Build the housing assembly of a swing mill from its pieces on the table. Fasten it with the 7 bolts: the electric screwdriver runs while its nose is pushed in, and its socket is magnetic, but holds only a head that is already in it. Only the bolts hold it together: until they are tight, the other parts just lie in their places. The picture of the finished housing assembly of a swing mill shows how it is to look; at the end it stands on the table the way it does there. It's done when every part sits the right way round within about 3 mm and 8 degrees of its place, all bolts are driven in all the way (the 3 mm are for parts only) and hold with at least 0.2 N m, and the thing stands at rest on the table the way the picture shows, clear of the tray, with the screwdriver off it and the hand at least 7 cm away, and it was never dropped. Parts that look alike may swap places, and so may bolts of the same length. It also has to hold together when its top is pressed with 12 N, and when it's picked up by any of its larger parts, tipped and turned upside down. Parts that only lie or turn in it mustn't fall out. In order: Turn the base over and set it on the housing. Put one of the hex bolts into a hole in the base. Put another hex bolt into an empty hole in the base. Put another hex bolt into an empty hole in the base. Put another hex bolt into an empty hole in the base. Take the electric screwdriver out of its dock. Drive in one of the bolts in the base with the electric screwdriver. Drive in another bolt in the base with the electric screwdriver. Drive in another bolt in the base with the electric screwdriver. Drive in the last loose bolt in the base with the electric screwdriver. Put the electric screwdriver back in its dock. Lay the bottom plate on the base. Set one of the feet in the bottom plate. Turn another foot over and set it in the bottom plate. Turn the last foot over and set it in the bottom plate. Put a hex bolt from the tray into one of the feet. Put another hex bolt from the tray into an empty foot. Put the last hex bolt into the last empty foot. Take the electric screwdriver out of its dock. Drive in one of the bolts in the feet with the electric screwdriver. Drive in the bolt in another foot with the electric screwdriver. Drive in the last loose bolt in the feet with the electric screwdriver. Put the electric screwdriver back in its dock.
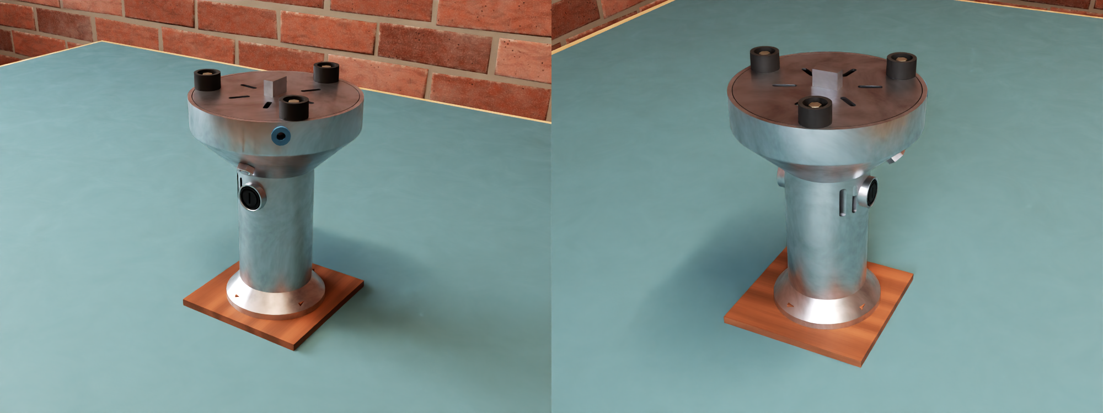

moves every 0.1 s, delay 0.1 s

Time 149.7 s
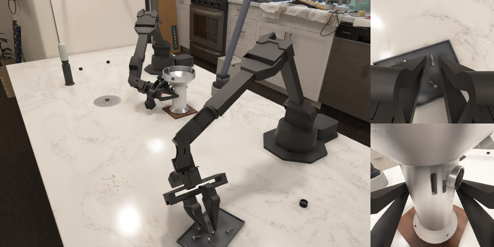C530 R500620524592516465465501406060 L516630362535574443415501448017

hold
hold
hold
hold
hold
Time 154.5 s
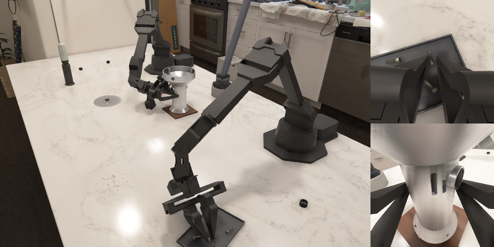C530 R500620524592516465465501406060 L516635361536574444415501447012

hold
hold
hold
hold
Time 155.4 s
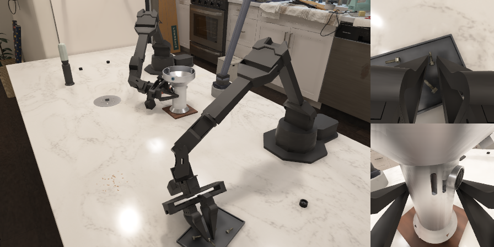C530 R500620524592516465465501406060 L516635361536574444415501447012

hold
L498492497
L499489498
L499488499
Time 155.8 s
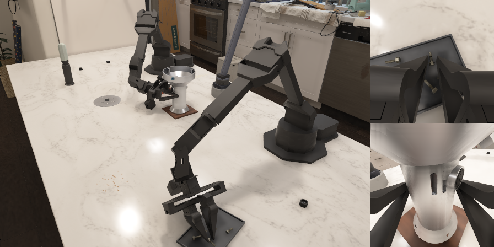C530 R500620524592516465465501406060 L516635361536574444415501447012

L499488499498501501488
hold
hold
L498487499498500502500
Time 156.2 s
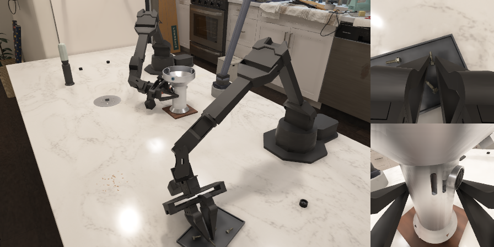C530 R500620524592516465465501406060 L516636361536574444415502448008

hold
hold
hold
hold
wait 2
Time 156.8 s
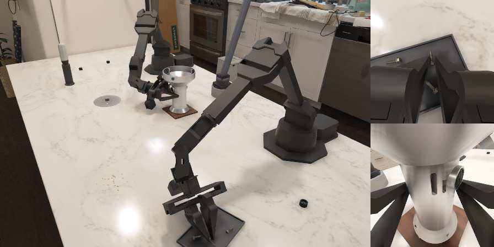C530 R500620524592516465465501406060 L516636361536574444415502448008

hold
hold
hold
hold
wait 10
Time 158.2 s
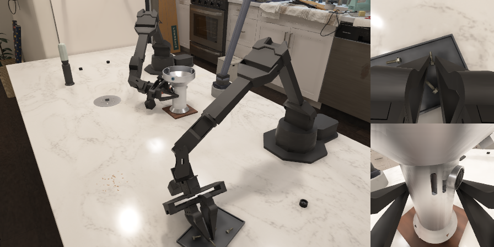C530 R500620524592516465465501406060 L516636361536574444415502448008

hold
hold
hold
hold
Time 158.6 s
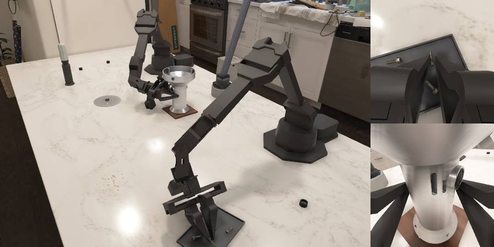C530 R500620524592516465465501406060 L516636361536574444415502448008

hold
hold
hold
hold
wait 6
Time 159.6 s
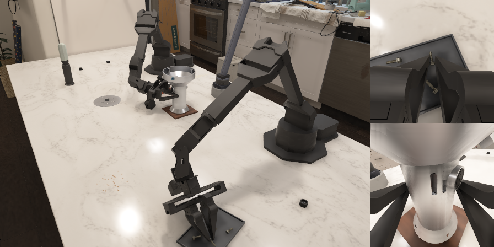C530 R500620524592516465465501406060 L516636361536574444415502448008

hold
hold
hold
hold
